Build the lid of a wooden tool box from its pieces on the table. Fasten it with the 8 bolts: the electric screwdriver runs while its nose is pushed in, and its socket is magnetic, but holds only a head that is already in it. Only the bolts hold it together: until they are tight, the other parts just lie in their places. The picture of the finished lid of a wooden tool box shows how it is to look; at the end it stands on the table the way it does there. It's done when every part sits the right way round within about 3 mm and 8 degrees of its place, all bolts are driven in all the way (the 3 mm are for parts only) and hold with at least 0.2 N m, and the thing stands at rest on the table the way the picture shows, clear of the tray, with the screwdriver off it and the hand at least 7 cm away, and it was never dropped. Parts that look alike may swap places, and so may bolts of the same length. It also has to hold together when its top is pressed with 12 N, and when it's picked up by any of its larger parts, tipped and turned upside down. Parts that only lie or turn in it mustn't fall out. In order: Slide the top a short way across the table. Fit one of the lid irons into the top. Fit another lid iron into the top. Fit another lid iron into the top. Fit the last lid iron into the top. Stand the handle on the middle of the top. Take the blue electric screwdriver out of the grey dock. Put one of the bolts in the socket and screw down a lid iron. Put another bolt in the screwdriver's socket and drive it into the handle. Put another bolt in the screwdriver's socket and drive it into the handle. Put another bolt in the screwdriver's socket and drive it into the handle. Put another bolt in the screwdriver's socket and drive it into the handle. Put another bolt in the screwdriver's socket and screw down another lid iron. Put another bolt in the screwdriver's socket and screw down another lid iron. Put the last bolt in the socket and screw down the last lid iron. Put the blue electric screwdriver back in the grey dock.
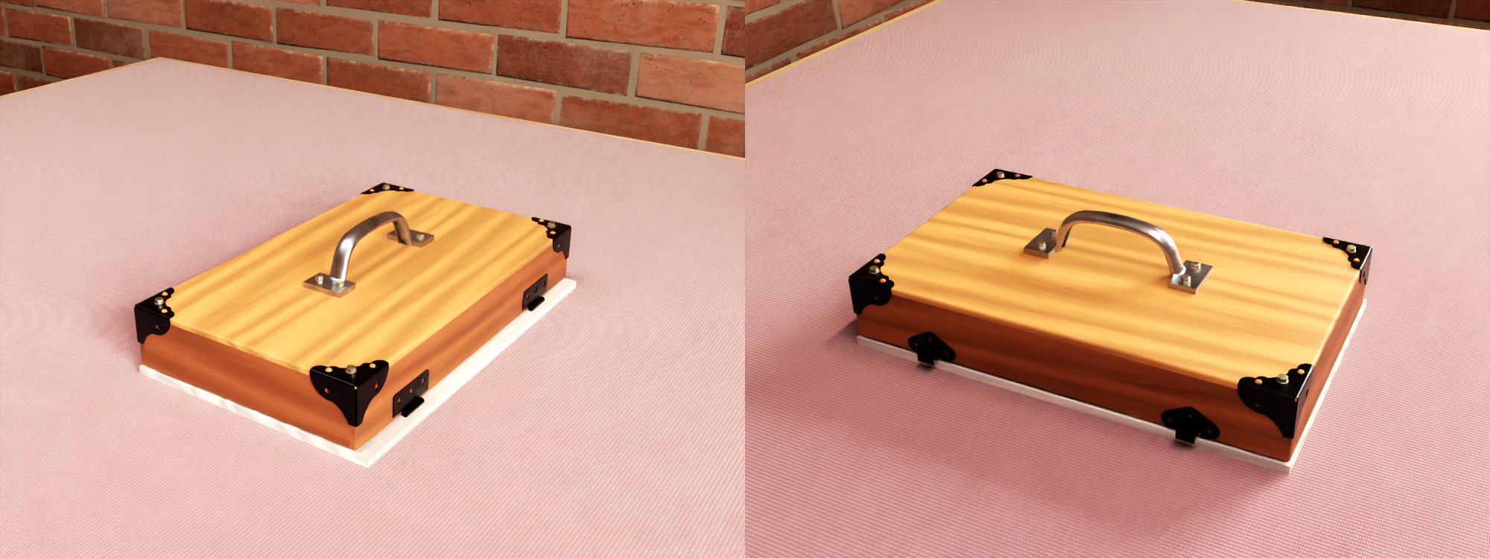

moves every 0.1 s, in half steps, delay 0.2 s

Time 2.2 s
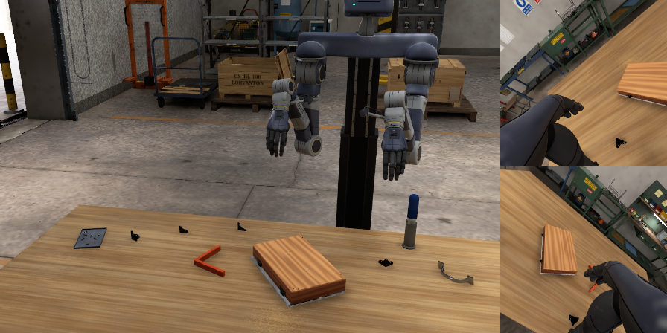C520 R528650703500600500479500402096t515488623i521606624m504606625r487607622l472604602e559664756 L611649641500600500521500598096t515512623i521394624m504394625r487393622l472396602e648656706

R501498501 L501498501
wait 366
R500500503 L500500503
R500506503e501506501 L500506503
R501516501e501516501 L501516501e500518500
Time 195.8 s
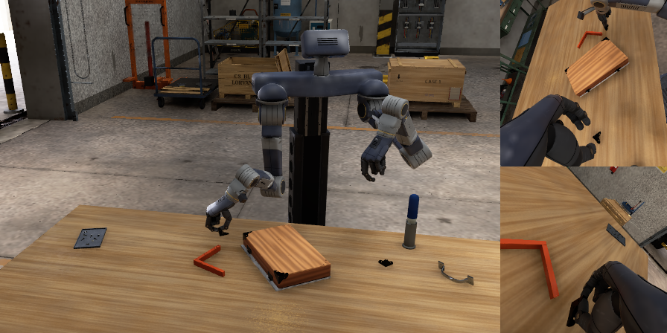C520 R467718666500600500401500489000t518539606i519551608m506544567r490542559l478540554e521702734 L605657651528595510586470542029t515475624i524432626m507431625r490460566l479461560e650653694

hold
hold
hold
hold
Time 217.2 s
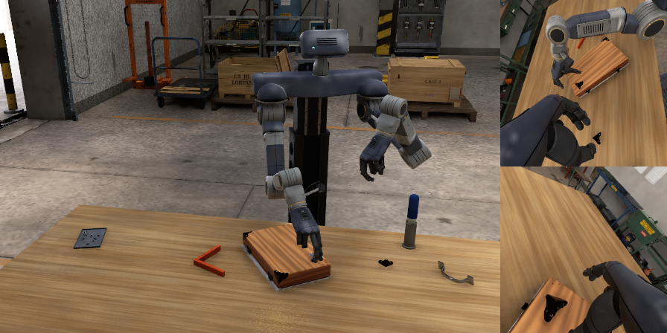C520 R545705611500600500538500407096t515489623i524606624m506606625r490540566l479539560e524689702 L604657651528595510586470542029t515475624i524432626m507431625r490460566l479461560e650653694

R502474504496492499500t500522503i499490503m500489501r500500497l500500497
R503486508494482497500t501536501i499483504m500482501
R503494511491474495500t501532499i499485503m500485500r500500497l501500497
R503496511490470494500t502531494i499485501m500485499r500500497l501501498
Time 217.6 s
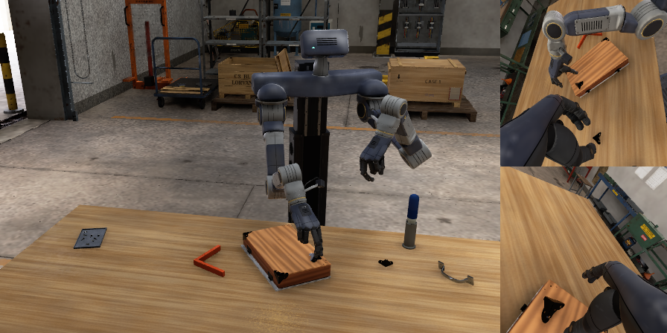C520 R546701611501600498544498410067t516512627i523594628m506594626r490540563l479539557e524689701 L604657651528595510586470542029t515475624i524432626m507431625r490460566l479461560e650653694

R506496511490466494500t503537482i499471492m499471492l501501498
R508496512491466492500t503529484m499474493r500500497l500500498
R505496512491466492500t502518489i500481491m499480495r500500497l500500498
R506496511491466492500t497473510i502505501m501503505r500500503l500499502
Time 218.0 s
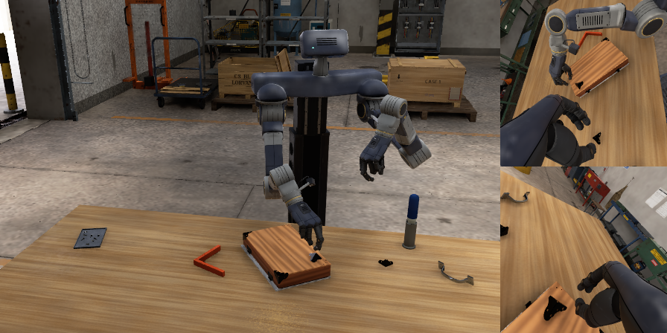C520 R547701613507599491564489424000t518554614i522561624m506564620r491540560l479540555e522690703 L604657651528595510586470542029t515475624i524432626m507431625r490460566l479461560e650653694

R506496511492468491500l500499503
R506496511494470489500t497474510
R505496510494472492500r499500502l500500502
R503498508495476493500r499500502l500500502
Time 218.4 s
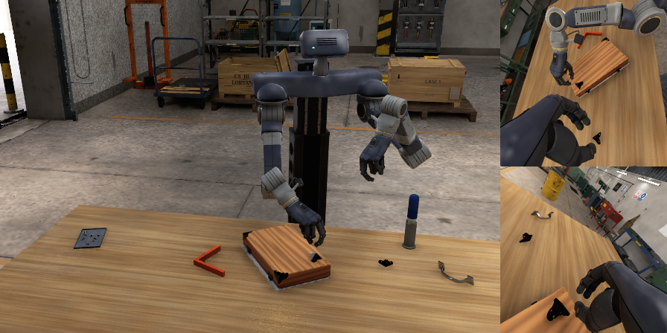C520 R549700615517598488580480443021t515530623i524566625m506566625r491540563l479539557e520689702 L604657651528595510586470542029t515475624i524432626m507431625r490460566l479461560e650653694

R505498507497478492500
R503496505498482493500r500500502l500500502
R502496504497486495500
R502498507498490496500
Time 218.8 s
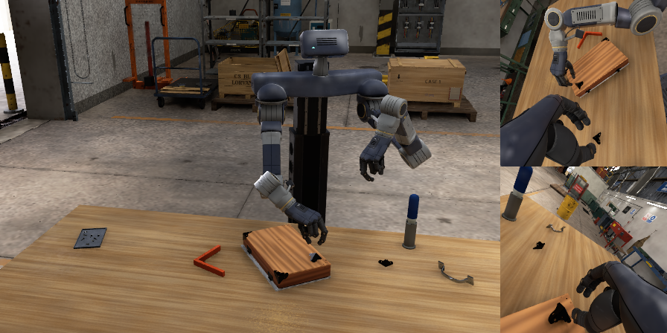C520 R550700616524597489587474458024t515527624i524566625m507567625r490540565l479539559e518687700 L604657651528595510586470542029t515475624i524432626m507431625r490460566l479461560e650653694

R500498506499494499500
R500498503
hold
hold
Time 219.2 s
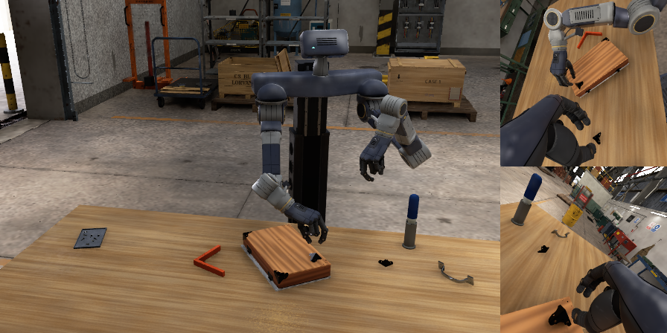C520 R550699617526596489588472463024t515527624i524566625m507567625r490540566l479539560e518687699 L604657651528595510586470542029t515475624i524432626m507431625r490460566l479461560e650653694

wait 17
R500500503500498500500
R500504503500492500500
R499508501500488500500
R499510501501484499500
R499512501501482499500
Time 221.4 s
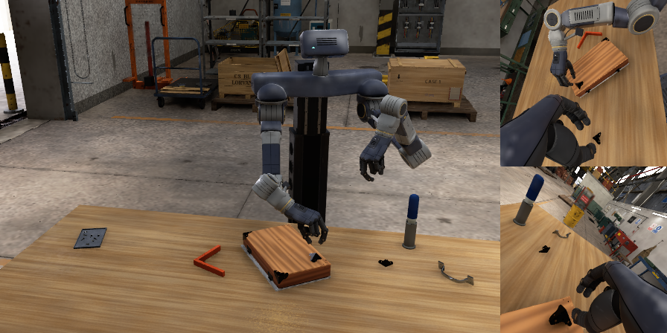C520 R550700617526596490590472466024t515527624i524566625m507567625r490540566l479539560e518686698 L604657651528595510586470542029t515475624i524432626m507431625r490460566l479461560e650653694

R497514503500480500500
R497516503499478499500
R499516501499478499500
R499514501500480500500
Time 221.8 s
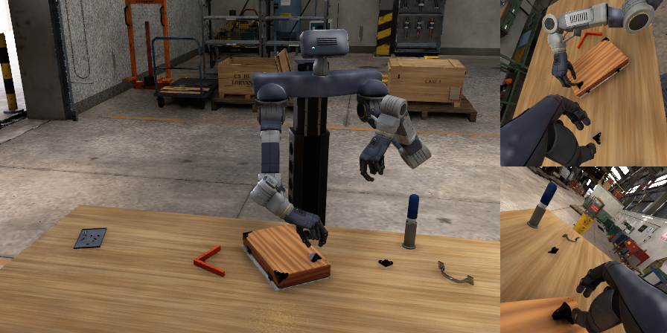C520 R550704617528596494594472479024t515527624i524566625m507567625r490540566l479539560e516683694 L604657651528595510586470542029t515475624i524432626m507431625r490460566l479461560e650653694

R499510501501482499500
R499512501501484499500
R499514501500488500500
R500516503500492500500
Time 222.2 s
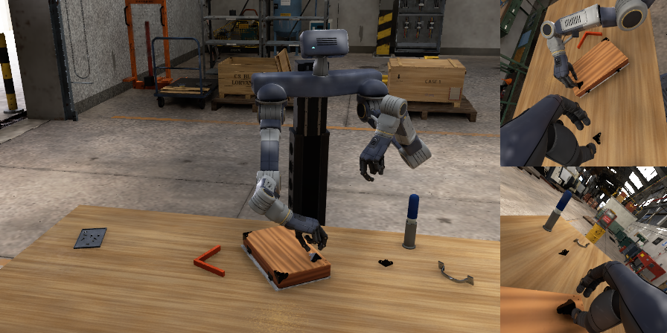C520 R549707617530596499595470493024t515527624i524566625m507567625r490540566l479539560e515678690 L604657651528595510586470542029t515475624i524432626m507431625r490460566l479461560e650653694

R500520503
R500520503
R500516503
R500512503
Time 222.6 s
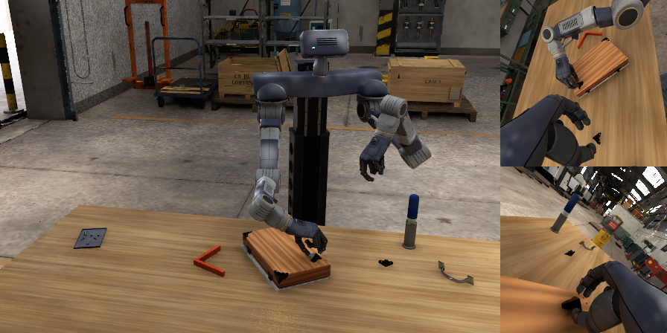C520 R549711617530595501595470498024t515527624i524566625m507567625r490540566l479539560e515677689 L604657651528595510586470542029t515475624i524432626m507431625r490460566l479461560e650653694

R500506503
hold
Rt500499500
hold
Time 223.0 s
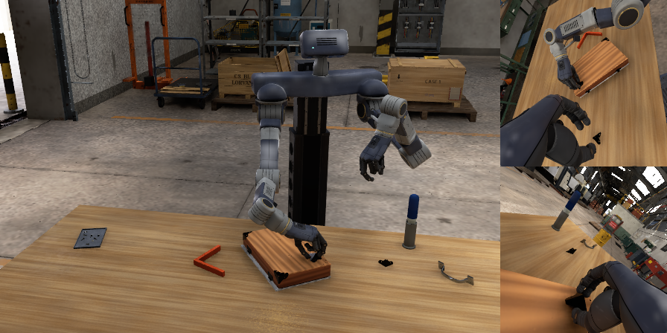C520 R549713617530596500596470498023t515528624i524566625m507567625r490540566l479539560e515677689 L604657651528595510586470542029t515475624i524432626m507431625r490460566l479461560e650653694

hold
Rt499498500
hold
Rt499498501
Rt499498501
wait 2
Rt499500500i500499500m500498500
Rt500504500i500496500m500495500
Rt500505500i500495500
R501500501i500495500m500495500
Rt500504500i500495500m500498500
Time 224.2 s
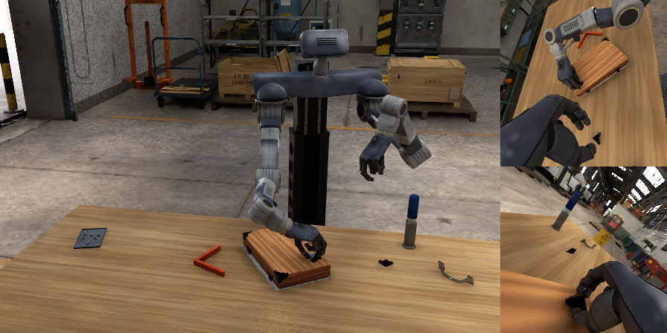C520 R549713617529596501596471498019t515530624i524564625m507564625r490540566l479539560e515677689 L604657651528595510586470542029t515475624i524432626m507431625r490460566l479461560e650653694

Rt500504499i500498499m500498499
Rt501512496i499495498m499495497r500500497l500501498
Rt502519493i498493497m499491496l501500497
Ri498492497r500500497l501501497
R502500504t501513496r500500497l501501497
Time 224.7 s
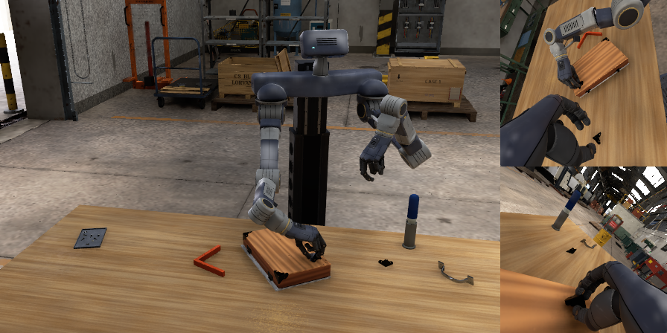C520 R549713617530596501596470498013t515534624i524561625m506562625r490540565l478539559e515677689 L604657651528595510586470542029t515475624i524432626m507431625r490460566l479461560e650653694

Rt501511496i499493498r500500497
Rt501512496i499493498r500500497l500500498
Rt501513495i499493498m500493497r500500497l500500498
Rl500500498
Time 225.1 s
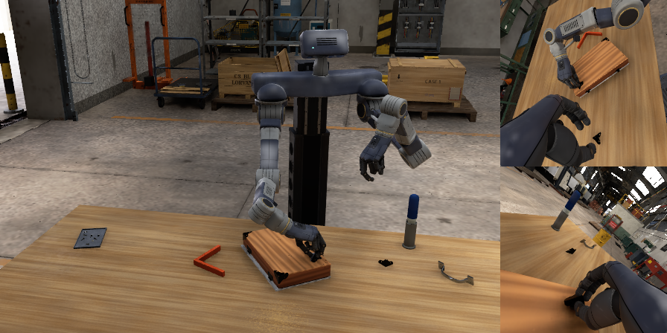C520 R549713617530595500595470497006t516538623i523559625m506560624r490540561l479540555e515677689 L604657651528595510586470542029t515475624i524432626m507431625r490460566l479461560e650653694

Rt501511496i499494498r500501497l500501498
Rt500508497i499495498m500495498l500501498
Rt500506498i499496499
Rt500505499m500496499r500501499l500501499
Rt500504499i499497499
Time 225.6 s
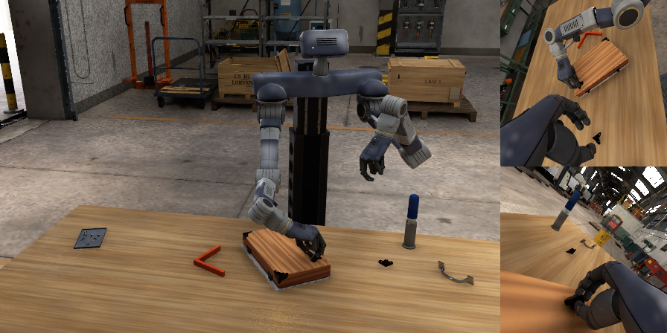C520 R549713617530595500595470497006t516539622i524560625m505560625r490541557l478541551e515677689 L604657651528595510586470542029t515475624i524432626m507431625r490460566l479461560e650653694

Rt500503499m501497499r500501499
Ri499497499r499502499
Rt500502499
Ri499498499m500498499
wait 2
R500500503
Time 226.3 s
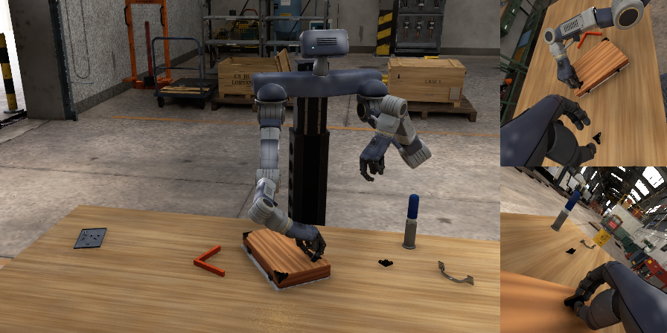C520 R549713617530595501595470497007t516538623i523560625m506560625r489543556l478542551e515677689 L604657651528595510586470542029t515475624i524432626m507431625r490460566l479461560e650653694

R500498503
R500496503
R500492503
R500490503
R500488503i500498500
R500486503
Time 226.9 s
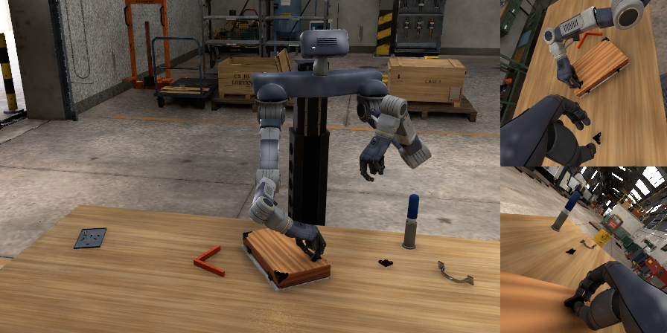C520 R549712617530596501596470498006t516538623i523559624m506559624r489543556l478542551e515677689 L604657651528595510586470542029t515475624i524432626m507431625r490460566l479461560e650653694

R500488503
hold
hold
hold
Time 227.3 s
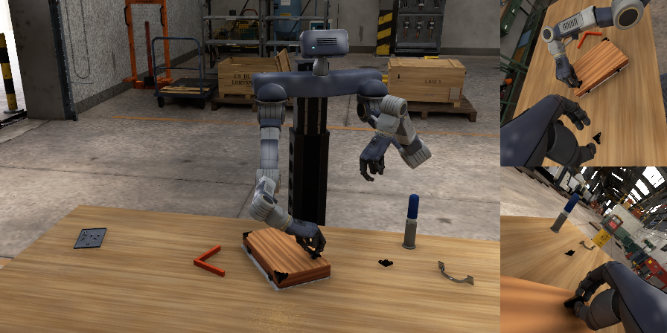C520 R549710617530596501595470498006t516538623i523559625m506559624r489543556l478542551e515677689 L604657651528595510586470542029t515475624i524432626m507431625r490460566l479461560e650653694

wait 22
R500498503499500501500
R504496501500504506500
R510496498504512514500
R514494496505518521500
R518494495507520525500
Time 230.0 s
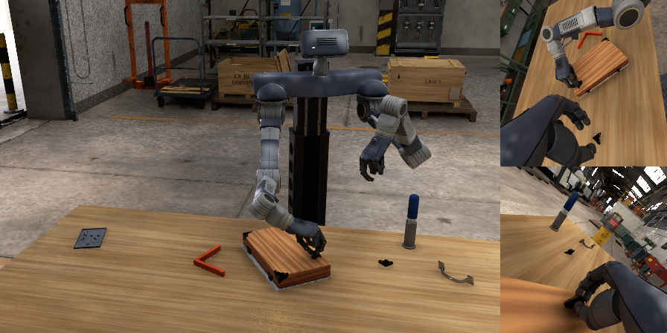C520 R550710616525597500597475493006t516538623i523559625m506559624r489543556l478542551e515678689 L604657651528595510586470542029t515475624i524432626m507431625r490460566l479461560e650653694

R518494492507522528500
R518494492507522528500
R518494492507522528500
R519494493507522528500
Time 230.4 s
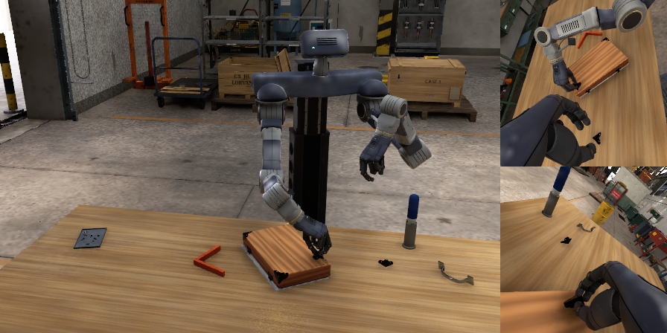C520 R553709615505600504597496477006t516538623i523559625m506559624r489543556l478542551e519678689 L604657651528595510586470542029t515475624i524432626m507431625r490460566l479461560e650653694

R518492492507524528500
R518492492507522528500
R525496490509518529500
R533500487509514529500
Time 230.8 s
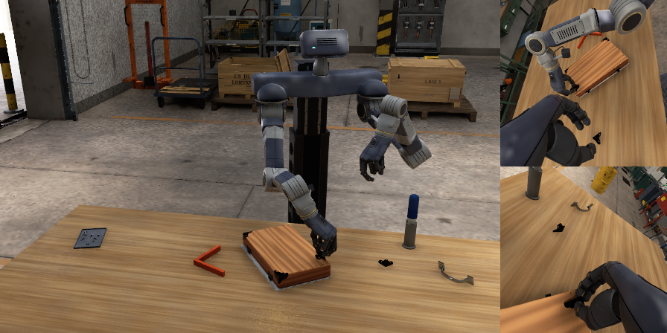C520 R556708613485598510590518461006t516538623i523559625m506559624r489543556l478542551e523674686 L604657651528595510586470542029t515475624i524432626m507431625r490460566l479461560e650653694

R533508487507506525500
R528518490507502519500
R517524496503500511500
R506526503
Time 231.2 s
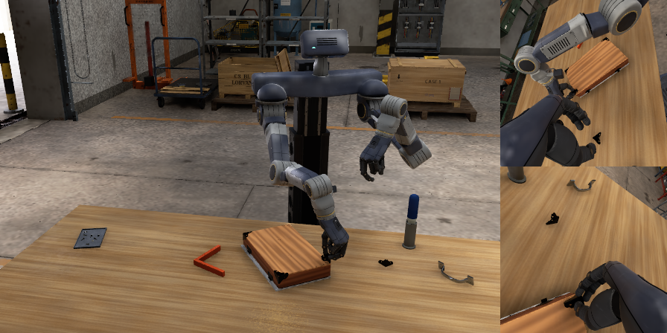C520 R562710610467593518582537457006t516538623i523559625m506559624r489543556l478542551e530664680 L604657651528595510586470542029t515475624i524432626m507431625r490460566l479461560e650653694

R496518504
R492508506
R490502505
R491504508
